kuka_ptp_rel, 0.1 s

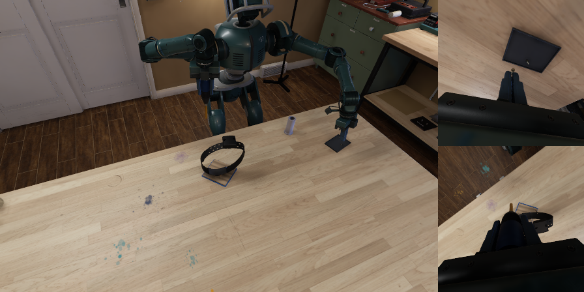R joints 132 62 -103 100 -66 111 -121, 399 -333 1107, 0 -1 -100, 34 94 -1, 38. L joints 87 34 -96 63 -99 74 -129, 632 277 841, 21 8 -98, -35 94 0, 2. Torso joints 321. Base. Camera 1222 -602 1691, -64 26 -72, 37 93 0

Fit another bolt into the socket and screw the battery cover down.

R: GRIP(27.7)
L: GRIP(3.2)
SET_base({forward 0.0, left -7.5, turn_left 0.00})
